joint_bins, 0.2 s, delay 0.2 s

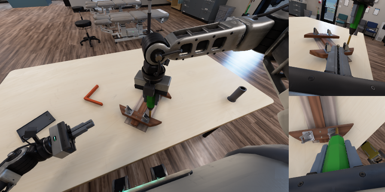R joints 97 38 -99 121 -88 83 117, 351 -112 191, 0 0 -100, -57 -82 0, 33. L joints -17 54 -17 114 -31 41 -111, 336 139 144, 36 -93 0, -93 -36 0, 2. Torso joints 412. Base. Head -15 50. Camera 114 -20 521, 62 -17 -77, -26 -97 0

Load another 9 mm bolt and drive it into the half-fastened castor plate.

128 128 128 128 128 128 128 54 128 128 128 128 128 128 128 0 128 128 128 128 128 128
